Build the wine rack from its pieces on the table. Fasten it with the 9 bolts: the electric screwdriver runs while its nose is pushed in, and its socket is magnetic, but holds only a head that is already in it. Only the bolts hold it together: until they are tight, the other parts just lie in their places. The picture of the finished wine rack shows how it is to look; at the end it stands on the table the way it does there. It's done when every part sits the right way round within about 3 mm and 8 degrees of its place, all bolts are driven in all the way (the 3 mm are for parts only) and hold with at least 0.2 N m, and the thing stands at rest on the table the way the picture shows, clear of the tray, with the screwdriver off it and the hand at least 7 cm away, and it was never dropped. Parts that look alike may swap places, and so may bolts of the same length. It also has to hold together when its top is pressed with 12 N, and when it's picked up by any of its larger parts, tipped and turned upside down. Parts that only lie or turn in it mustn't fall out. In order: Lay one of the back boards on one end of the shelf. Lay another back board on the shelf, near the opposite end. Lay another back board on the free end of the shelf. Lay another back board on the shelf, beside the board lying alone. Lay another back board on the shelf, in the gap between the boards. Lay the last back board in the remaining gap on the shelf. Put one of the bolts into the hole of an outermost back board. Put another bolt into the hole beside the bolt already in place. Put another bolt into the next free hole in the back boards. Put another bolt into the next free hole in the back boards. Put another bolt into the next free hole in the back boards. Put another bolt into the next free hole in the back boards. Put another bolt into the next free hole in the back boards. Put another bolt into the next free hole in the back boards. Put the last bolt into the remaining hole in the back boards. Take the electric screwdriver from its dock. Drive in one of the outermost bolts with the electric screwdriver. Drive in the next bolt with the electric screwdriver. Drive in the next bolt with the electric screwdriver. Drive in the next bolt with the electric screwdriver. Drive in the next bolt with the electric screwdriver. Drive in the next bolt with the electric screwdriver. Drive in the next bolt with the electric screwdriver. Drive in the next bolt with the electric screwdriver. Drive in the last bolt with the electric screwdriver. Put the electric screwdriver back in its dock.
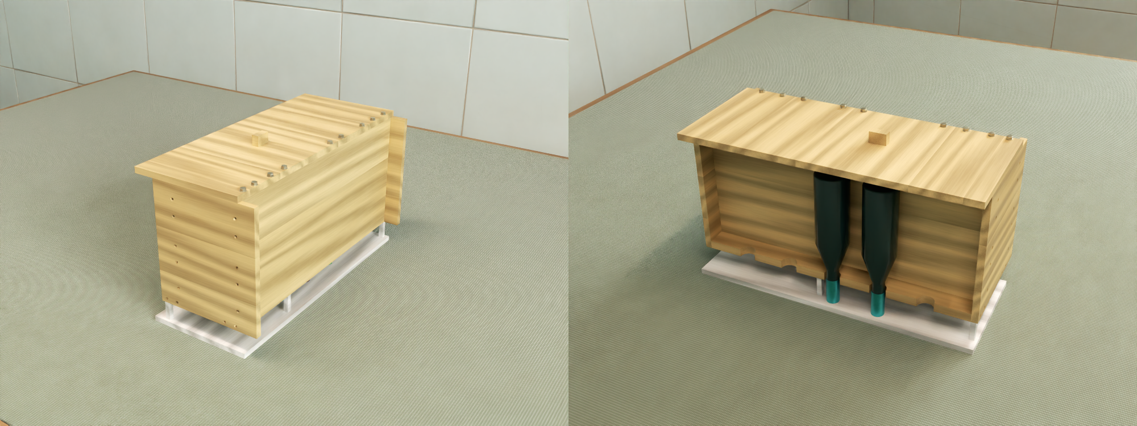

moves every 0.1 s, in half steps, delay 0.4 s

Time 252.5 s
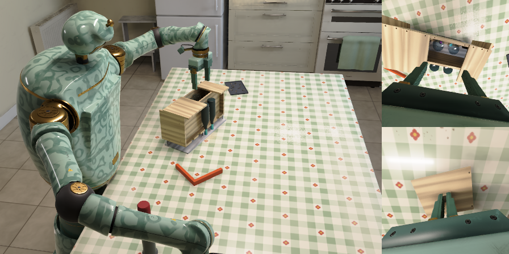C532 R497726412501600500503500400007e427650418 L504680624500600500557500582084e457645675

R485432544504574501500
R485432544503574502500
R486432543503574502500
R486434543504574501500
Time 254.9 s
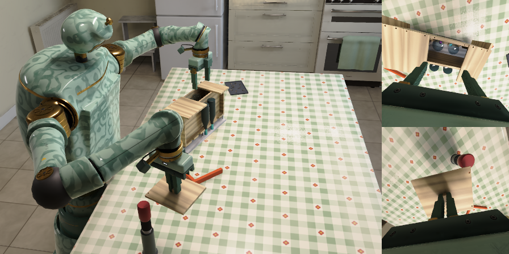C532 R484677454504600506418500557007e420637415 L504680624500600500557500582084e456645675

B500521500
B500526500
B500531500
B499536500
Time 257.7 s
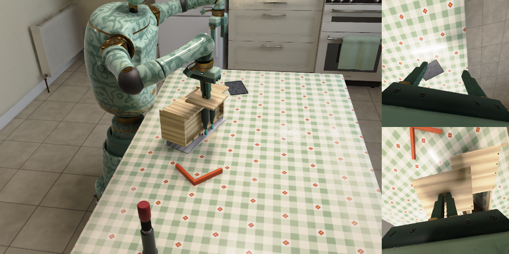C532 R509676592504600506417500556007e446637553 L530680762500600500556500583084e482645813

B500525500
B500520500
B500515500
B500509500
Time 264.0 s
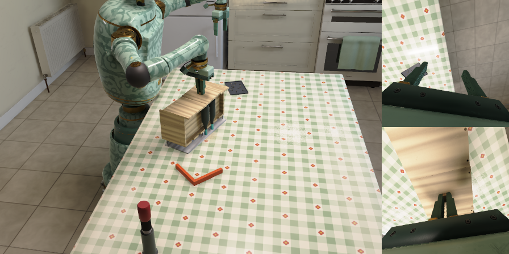C532 R504691623502600504418500557007e448644574 L534680784500600500556500583084e486645835

R500502500
R500502500499500502500
hold
R498502499
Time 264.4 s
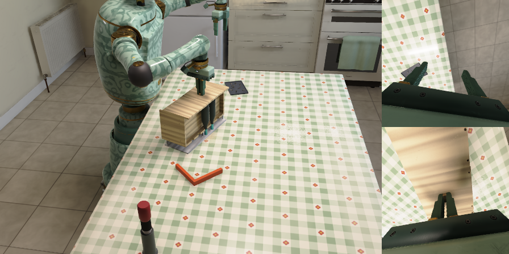C532 R504692623500600501418500557007e450644575 L534680784500600500556500583084e486645835

hold
hold
hold
hold
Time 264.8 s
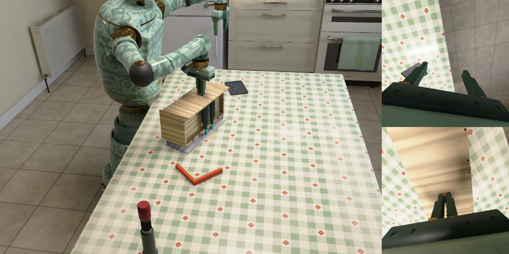C532 R504692623500600500418500557007e450644575 L534680784500600500556500583084e486645835

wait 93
R500502500500500500505 L500500500500500500491
R500502500500500500504 L502506488499496502500
L504518473499488504484
L509534453499478507500
L513544439498472509483
L516550428498468512500
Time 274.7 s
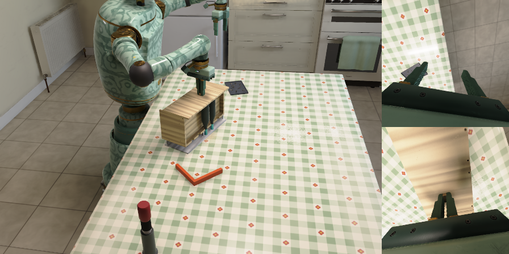C532 R504692623500600500418500557012e451644575 L534681784500600500556500583075e487645834

R497496500 L514554424498466512484
R498494499 L516556423497464510500
R498492499 L516556423497464510494
R499488502 L516556423498466512500
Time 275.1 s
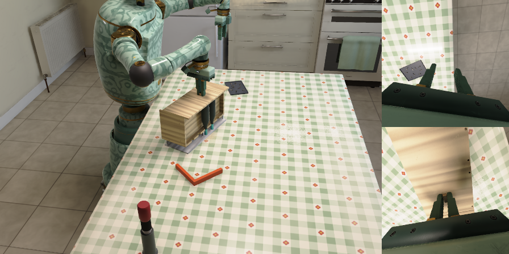C532 R504692623500600500418500557011e451644575 L536688773494600498541504591042e496649827

R499484502 L517558421498466512500
R500478500 L518556423500466513500
R500474500500500500505 L518556423503466512500
R500476503500492500500 L517556421503466512500e529538428
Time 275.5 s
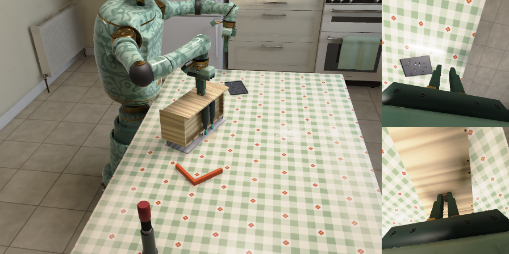C532 R504691623500600500418500557011e450643575 L540701756485599495515507599020e507655816

R501478508500480500500 L517556421502464514500
R503482518500466500500 L515554430501466511500
R504490527500452500500 L512550440503470510500
R508494542500436500500 L510544459501476508500
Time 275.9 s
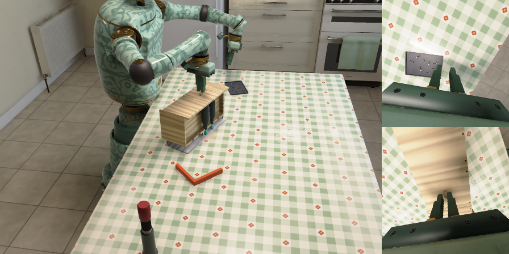C532 R504686623500600500417500556016e451641575 L544713739477597492489505599020e515662800

R512496556502422501500 L506538477501484506500
R514496565502414501500 L502526491500492503500
R516496567501412498500 L500512497500496500500
R514496565501410498500e551478536 L500500500
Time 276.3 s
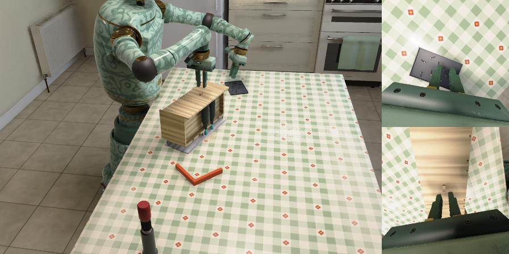C532 R505683628500600500404500530016e456639577 L546725725470595488466501594020e518668787

R513494567501410498500
R515494568500410500500
R515496568502410501500
R515496568503412500500
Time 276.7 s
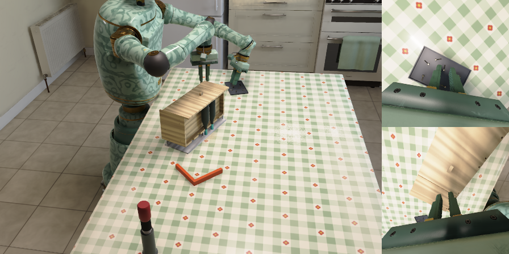C532 R509683642499600500406500466016e468635584 L547730723468594487460499592020e518670785

R513496567501412498500
R512496568501410498500
R515496568501410498500
R515496568500410500500
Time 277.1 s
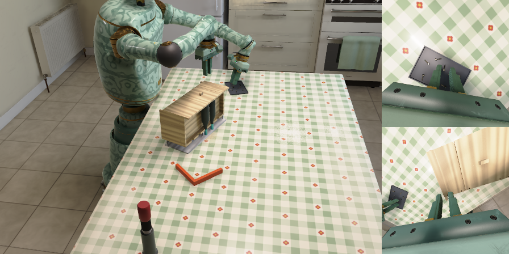C532 R512682656499600500449499414016e479631594 L547729723469594487460500592020e518670785

R515496568500410500500
R514496565503412500500
R516496564503414500500
R512496558501420498500
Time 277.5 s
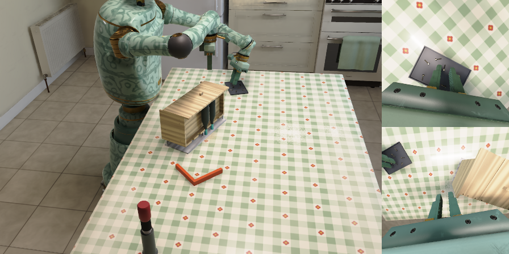C532 R515681671499600500514500401016e488627607 L547729723469594487460500592020e518670785

R510496552501430498500
R509498540501440498500
R508498529501450498500
R504500521500466500500
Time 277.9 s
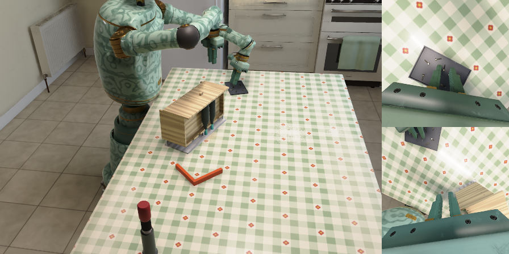C532 R519681685499600499572500430016e494623619 L547729723469594487460500592020e518670785

R502504520500480500500
R503504515
hold
R500500500
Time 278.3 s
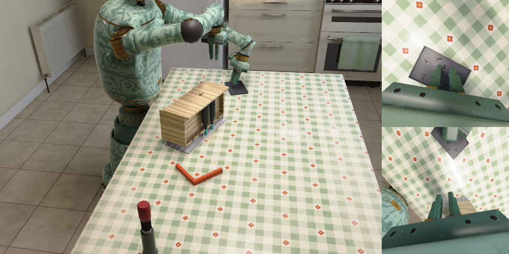C532 R521681693500600500594500466016e496622626 L547729723469594487460500592020e518670785

R498500499
hold
hold
hold
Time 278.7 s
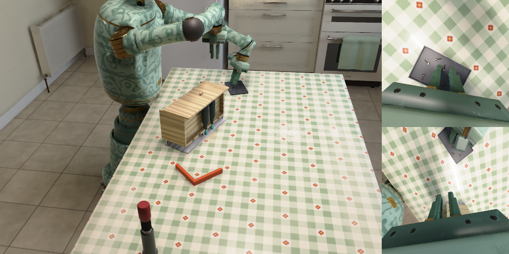C532 R522681696500600499596500472016e496622628 L547729723469594486460500592020e518670785

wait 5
R498498499500498500500
hold
hold
R499500502
hold
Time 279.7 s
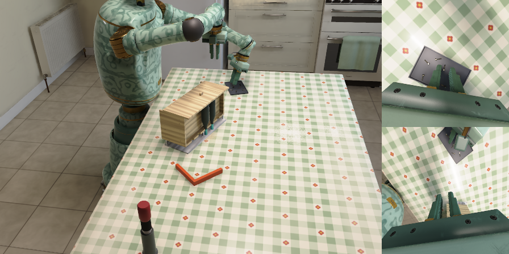C532 R522681695500600500596500472016e496622628 L547729723469594486460500592020e518670785

L498500499500500500489
L494506498500502500500
L487518494498504499500
L485522493498504499500
L489518494500504500500
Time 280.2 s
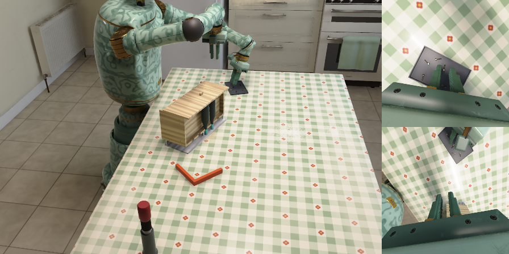C532 R522681696500600500596500472016e496622628 L547729723469594486460500592008e518670785

L495514496
L497510500
L499506502
hold
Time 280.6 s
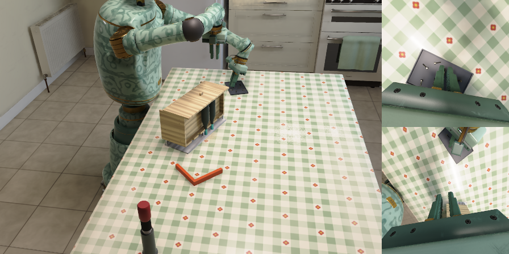C532 R521681696500600500596500472016e496622628 L544733721468594487463500593008e517672785

hold
L498500499500500500492
hold
hold
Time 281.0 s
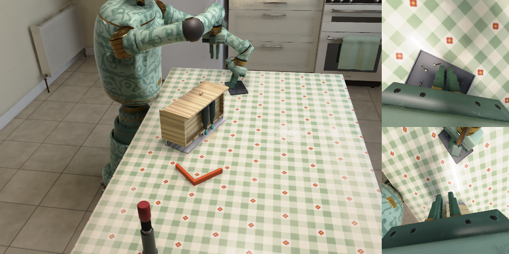C532 R521681696500600500596500472016e496622628 L544735722468594487463500593008e516673784

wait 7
L499488502498502499500
L499470502497504498500
L500458497488514496500
L499458494475530493500
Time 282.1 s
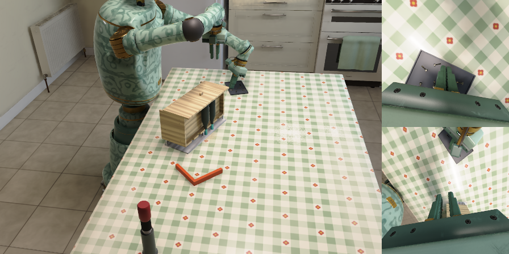C532 R521681696500600500596500472016e496622628 L544735721468594487463500593002e516673784

L493460489463546488500
L486460486454558484500
L480456484449562477500
L475452480447564473500
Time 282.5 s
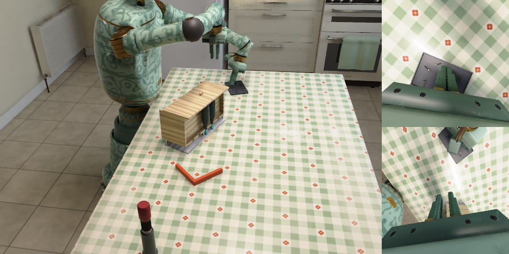C532 R521681696500600500596500472016e496622628 L544728721470594482475511596002e516671788

L473454479447564468500
L473456479447560463500e466538524
L473456479448558459500
L473456479448558456500
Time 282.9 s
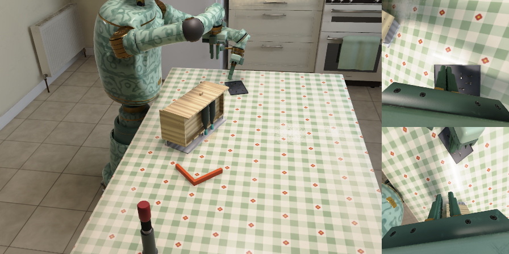C532 R521681696500600500596500472016e496622628 L540718717471588461523545586002e512675796

L472456478449556454500
L472454480450552450500
L472454480450548447500
L473454479451544446500
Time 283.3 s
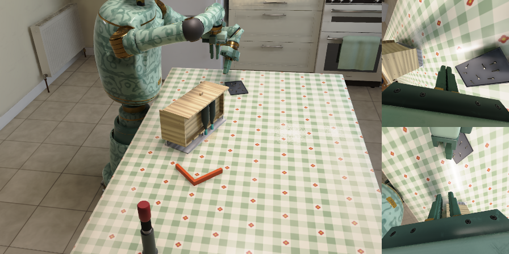C532 R521681696500600500596500472016e496622628 L535709713474576441569557544002e504683800

L476460478457538448500e466544485
L479468481461532453500
L480472477469524465500
L479472468482516478500
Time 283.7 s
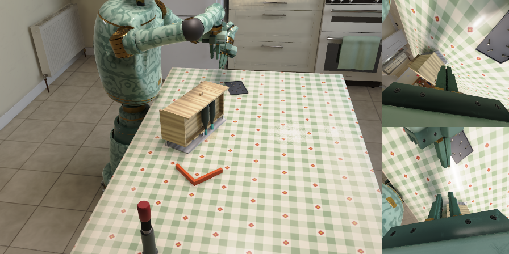C532 R521681696500600500596500472016e496622628 L529699709476560424595532495002e497691802

L482476462492508488500
L486482460
L491490473
L496496489
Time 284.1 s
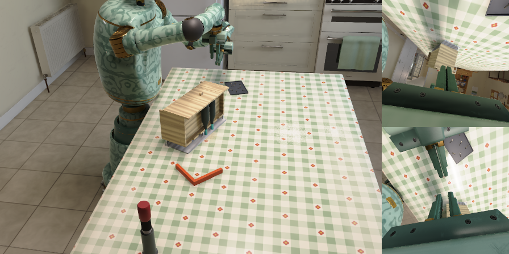C532 R521681696500600500596500472016e496622628 L525692703476548416596502473002e493697797

hold
hold
hold
hold
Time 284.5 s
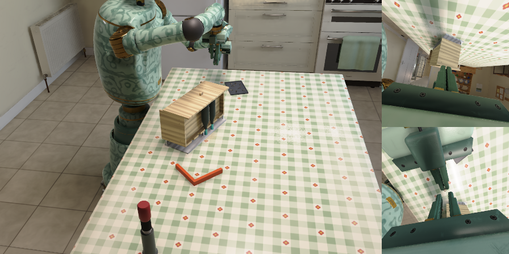C532 R522681696500600500596500472016e496622628 L523690698476548416596500472002e495698793

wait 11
R500504500500500500496
R500514500
R500520500
R499516502
R499510502
R500508500
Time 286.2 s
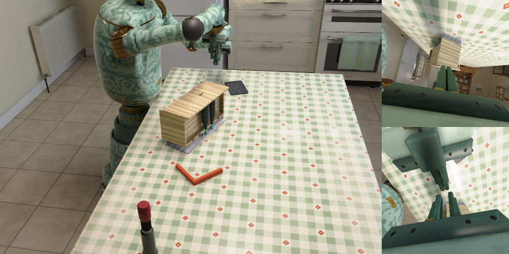C532 R522682696500600500596500472012e497623628 L523690698476548416596500472002e495698793

hold
hold
R497500500500500500495
hold
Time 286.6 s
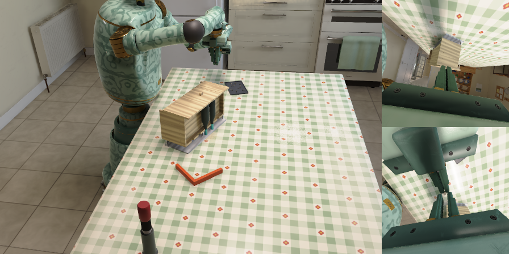C532 R522686696500600500596500472012e497624628 L523690698476548416596500472002e495698793

R500500500500500500497
hold
hold
hold
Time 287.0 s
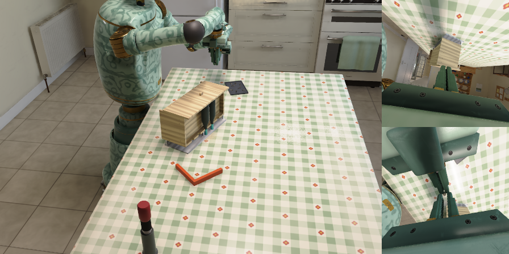C532 R522686696500600500596500472006e497625628 L523690698476548416596500472002e495698793

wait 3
L498498499500502500518
hold
hold
R497498500
hold
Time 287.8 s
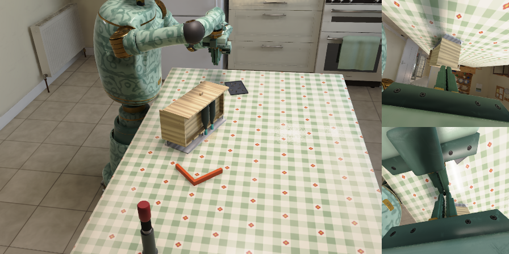C532 R522686696500600500596500472006e497625628 L523690698476548416596500472002e495697793

hold
hold
hold
hold
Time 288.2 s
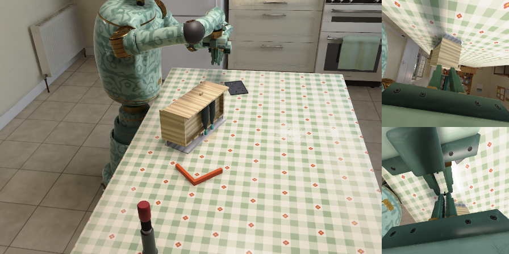C532 R522686696500600500596500472006e497625628 L523690698475548416596500472020e495697793

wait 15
R498494496 L501502508
R494480485 L508508529
R487474469 L515516542503496505500
R478482441 L520522539512488514500
R471492418 L525528530523478529500e508482519
R467498407 L529534521535468546500
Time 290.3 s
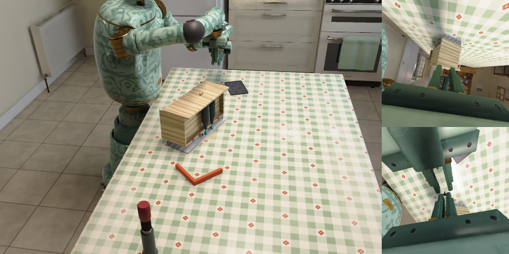C532 R521684694500600500596500472006e496623627 L524690700475548416596500472020e494697795

R465502406 L533538519543462555500
R467502407 L536540519546458557500
R469502411 L536540519548454559500
R471502421 L538542520549448554500
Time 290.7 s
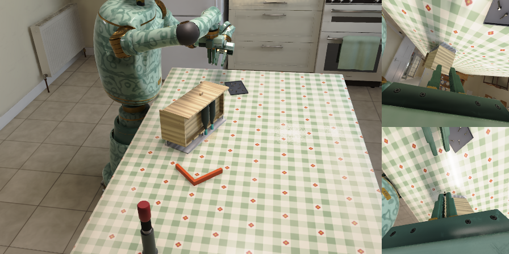C532 R516682678500600500596500472006e489622611 L529697707477556421596524489020e496693800

R476506434 L539542518548444549500
R484510456 L539540518549442544500
R492514475 L537540517550440543500
R495514491 L536540519552438541500e532470467
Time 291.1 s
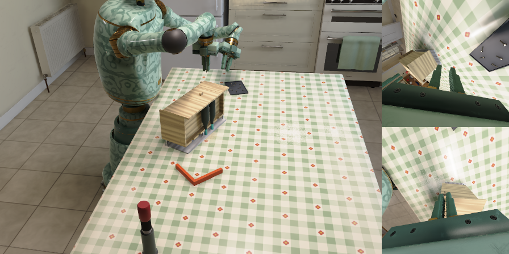C532 R509683660500600500596500472006e477622595 L537706711474572435574558535020e505683799

R497510498 L535540520550438537500
L536538519547438530500
R500500500 L535534517546438526500
L526528516542444521500
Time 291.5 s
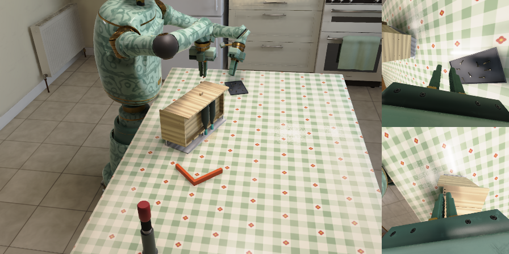C532 R506685653500600500596500472006e472624590 L546715715473585454528553580020e512675794

L518526512536452516500
L513526510530462511500
R499500502 L508524506524470509500
L503518502519476505500
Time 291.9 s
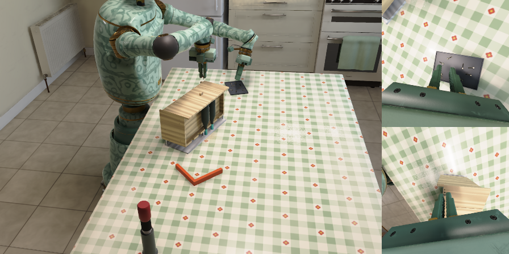C532 R506686653500600500596500472006e472625590 L553723719471592472479522595020e517670785

L500512500512484502500
L499504502
L499500502500498500500
hold
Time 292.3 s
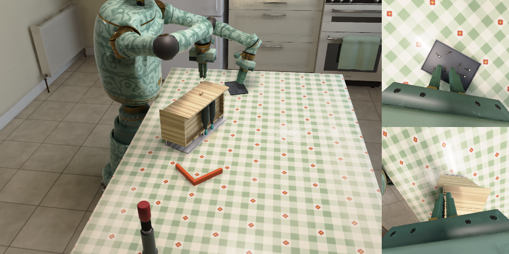C532 R506686653500600500596500472006e473625590 L555729720470594483455502589020e519668779

hold
hold
hold
hold
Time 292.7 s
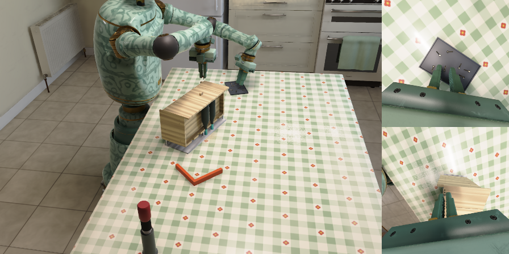C532 R506686653500600500596500472006e473625590 L555729720470594483452500588020e519668779

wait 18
L496502499500500500489
R499508502 L490514497500502500500
R499514502 L488522496
R500512500 L491520495
R500508500 L494516498
R498506499 L496512499
R498504499 L497508500
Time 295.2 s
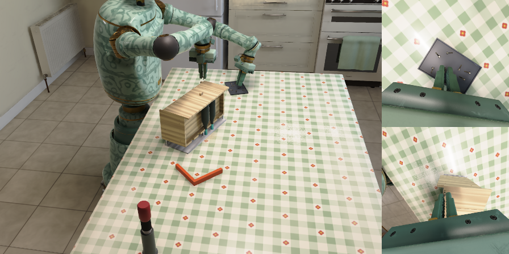C532 R506688654500600500596500472006e473626590 L554732720470594484453500588008e519670779

R498504499 L500504500
R497504500
hold
hold
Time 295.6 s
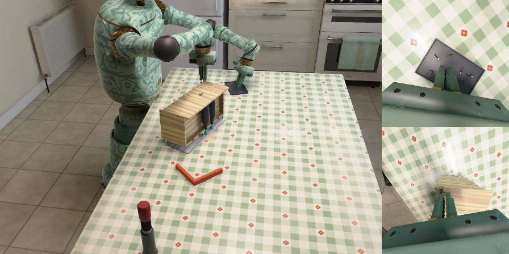C532 R506689653500600500596500472006e473626590 L553735720470594484453500588008e518671778

L499500502500502500493
hold
hold
R500500500
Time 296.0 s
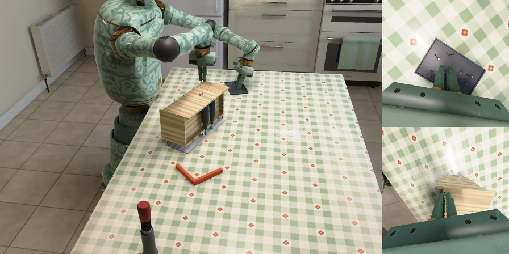C532 R506690653500600500596500472006e473627590 L553735719470594484453500588008e518671778

hold
hold
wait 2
L499498502
L499480502498502499500
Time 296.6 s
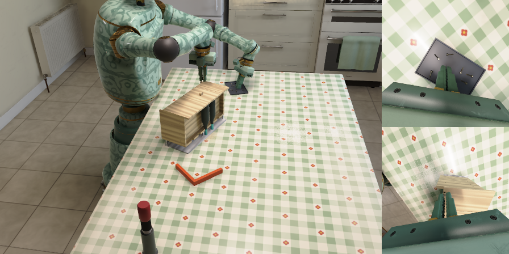C532 R506690653500600500596500472006e473627590 L553735719470594484454500589002e518671778

R499502502 L498462499494508498500
R499502502 L498454496484522495500
R500502500 L495458493469540491500
R500502500 L485460490460554483500
R500502500500500500504 L474458487452562477500
L465456483450566473500
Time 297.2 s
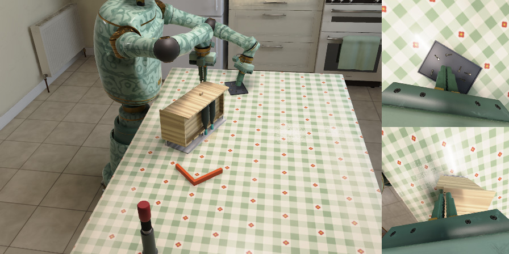C532 R506690653500600500596500472006e473627590 L553729719471594481461507592002e518669781

L461454482450566470500
R497500500 L461456482449564464500
L463458483448562459500
R499498502 L463458483448562456500e462542526
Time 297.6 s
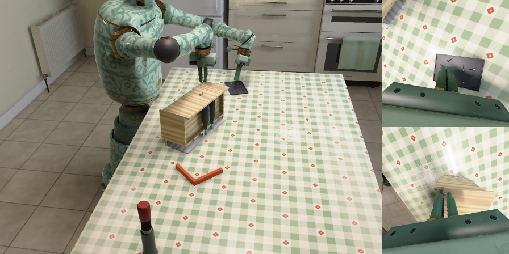C532 R507691653500600500596500472010e473627590 L548719716473589462508541591002e514673791

R500496500 L461456482449560454500
R498492499 L461454482450556450500
R498488499 L461454482451552446500
R499486502 L463456483452548444500
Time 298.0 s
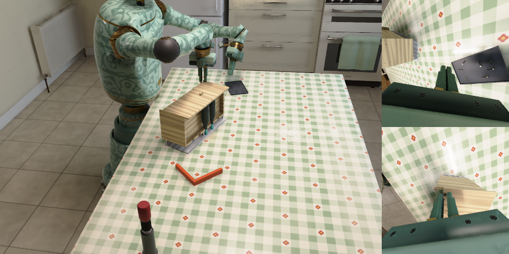C532 R506691653500600500596500472010e473627590 L540710712475578442559559554002e507680798

R500482503500502500506 L464458484455544444500e461546497
R503480515 L468464482459538449500
R511480532500500500500 L472470480464534456500
R519482556 L474472474474524469500
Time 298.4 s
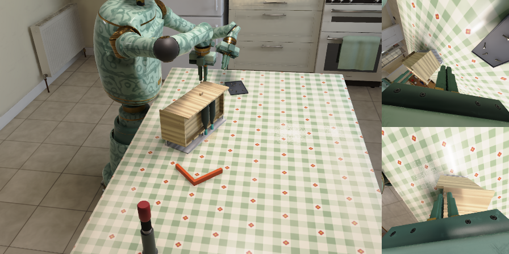C532 R506689653500600500596500472010e473626590 L532700709477563426592539504002e499688801

R524486576 L476472466485514480500
R528488584 L482478462492506491500
R531488586 L486484463
R530488588 L493492477500500500500
